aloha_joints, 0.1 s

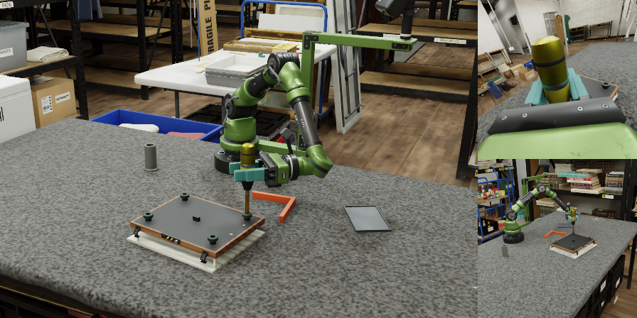R joints -55 50 -5 88 -118 116 -80, 444 211 183, 65 -76 0, -76 -65 -1, 41. Camera 1615 794 731, -84 -41 -36, -44 90 1
[-0.951, 0.872, -0.085, 1.537, -2.057, 2.031, -1.401, 0.44]

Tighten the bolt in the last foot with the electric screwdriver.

[-0.952, 0.876, -0.085, 1.540, -2.055, 2.031, -1.407, 0.34]
